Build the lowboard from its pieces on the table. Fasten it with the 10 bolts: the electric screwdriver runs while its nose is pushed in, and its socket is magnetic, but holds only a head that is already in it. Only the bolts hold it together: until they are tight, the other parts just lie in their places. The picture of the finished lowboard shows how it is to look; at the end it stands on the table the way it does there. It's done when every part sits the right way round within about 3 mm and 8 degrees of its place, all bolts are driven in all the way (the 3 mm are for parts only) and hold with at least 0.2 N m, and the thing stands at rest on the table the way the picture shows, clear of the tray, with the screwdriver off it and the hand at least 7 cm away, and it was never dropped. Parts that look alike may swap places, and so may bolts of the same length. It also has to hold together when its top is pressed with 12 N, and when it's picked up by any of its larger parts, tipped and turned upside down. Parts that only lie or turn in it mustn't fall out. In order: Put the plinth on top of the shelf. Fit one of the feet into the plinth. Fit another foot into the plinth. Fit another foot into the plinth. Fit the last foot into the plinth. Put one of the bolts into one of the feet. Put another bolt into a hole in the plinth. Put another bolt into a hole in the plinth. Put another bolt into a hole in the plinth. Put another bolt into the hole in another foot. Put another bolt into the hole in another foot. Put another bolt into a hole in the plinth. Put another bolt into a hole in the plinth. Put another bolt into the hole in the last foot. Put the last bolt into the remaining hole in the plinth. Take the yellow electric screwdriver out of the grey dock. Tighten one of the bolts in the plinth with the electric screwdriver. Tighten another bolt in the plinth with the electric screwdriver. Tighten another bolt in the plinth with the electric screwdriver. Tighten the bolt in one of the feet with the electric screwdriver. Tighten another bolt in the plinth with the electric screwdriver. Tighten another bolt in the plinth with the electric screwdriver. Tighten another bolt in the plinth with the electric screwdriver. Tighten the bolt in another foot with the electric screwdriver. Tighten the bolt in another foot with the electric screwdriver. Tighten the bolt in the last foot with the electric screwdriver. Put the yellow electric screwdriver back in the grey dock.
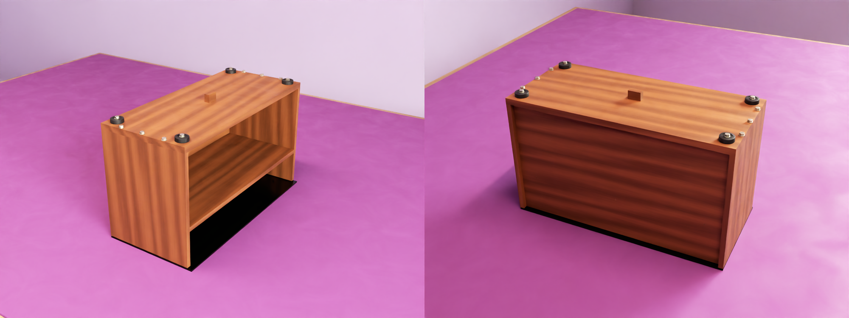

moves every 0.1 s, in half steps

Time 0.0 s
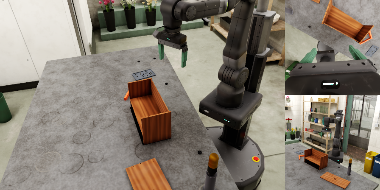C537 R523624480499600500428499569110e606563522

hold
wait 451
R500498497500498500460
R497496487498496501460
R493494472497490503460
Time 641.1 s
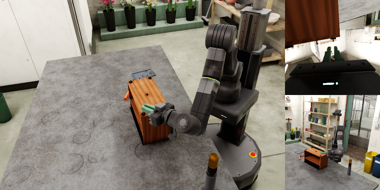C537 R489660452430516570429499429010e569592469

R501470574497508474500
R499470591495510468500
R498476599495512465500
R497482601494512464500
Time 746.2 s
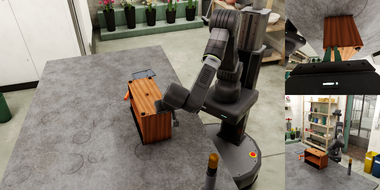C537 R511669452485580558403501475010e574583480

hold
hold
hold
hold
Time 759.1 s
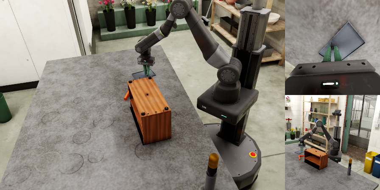C537 R491712604500600501406499535010e543588562

R503508500
R501508502500502500500
R503508500
hold
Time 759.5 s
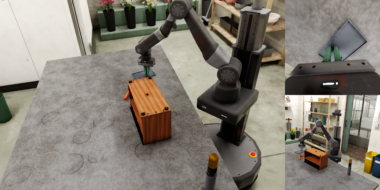C537 R491714605500600501408499538010e542589563

hold
R500498500500500500490
hold
R502500499
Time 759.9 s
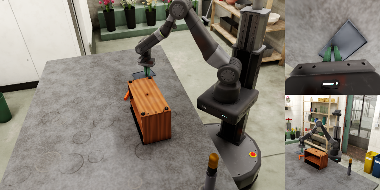C537 R491714605500600501408499538006e542590563

hold
hold
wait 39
R502492499
R502484499
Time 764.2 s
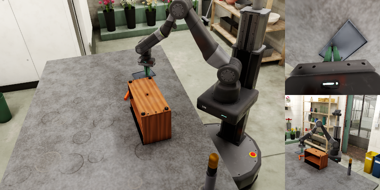C537 R491713605500600501408500538006e542589563

R500478500
R500476500
R502478496498504501500
R504480492497512503500
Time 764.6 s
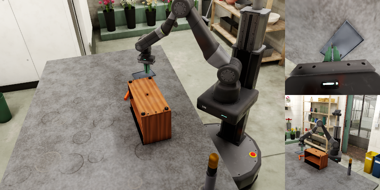C537 R491709604499600500409499541006e545587562

R501476489493524503500
R500466484490538503500
R498458478485548504500
R500456474483552504500
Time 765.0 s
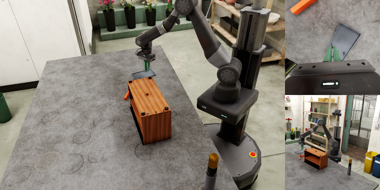C537 R491701601495600492424501565006e549584561

R502452470480554504500
R502450468478554502500
R504450466477552500500
R502454465475552497500
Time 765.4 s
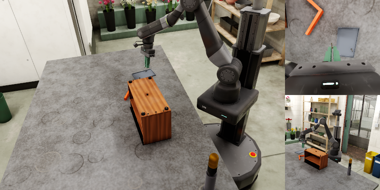C537 R492691594488597480455513588006e556579559

R503454462473552496500
R500454459472550494500
R500454456471548493500
R502452455468548492500
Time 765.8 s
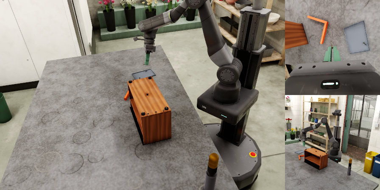C537 R491682586482592466491533594006e561576557

R502452452466546489500
R502452449466544487500
R501458448466542484500
R503460446464542481500
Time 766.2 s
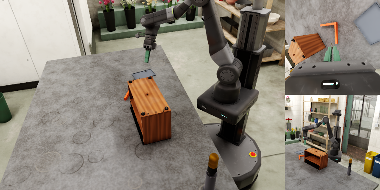C537 R492673576477585452521552583006e567573555

R503462443461540477500
R502464442461536477500
R504464438461532475500
R507466435459530472500
